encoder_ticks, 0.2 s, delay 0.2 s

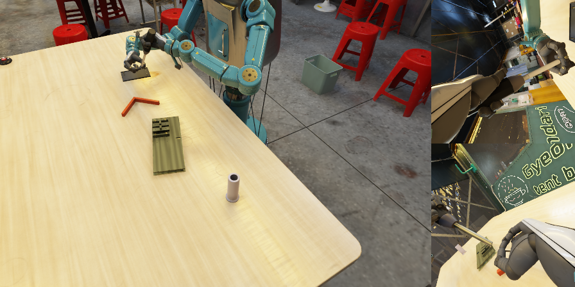R joints 34 5 -7 77 83 -70 10, 542 -25 131, -34 92 -19, 94 34 -3, 0, tips 19 39 106, 20 51 108, 7 45 63. L joints 54 44 -56 120 -6 -15 2, 566 52 289, 95 -26 -16, 17 88 -44, 0, tips 68 -95 78, 21 -31 72, 5 -29 62. Torso joints 255. Base. Camera 839 1181 833, -36 -61 -71, -87 50 1
2439,2107,1973,2927,2987,1252,2167,0,19,39,106,20,51,108,7,45,63,2661,2550,1411,3415,1978,1873,2072,0,68,-95,78,21,-31,72,5,-29,62,255,0,0,2048

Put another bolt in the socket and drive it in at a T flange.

2434,2106,1968,2957,2978,1254,2194,0,19,43,104,20,48,106,7,45,63,2665,2551,1408,3416,1983,1870,2074,0,65,-96,80,21,-31,65,5,-35,57,255,0,0,2048
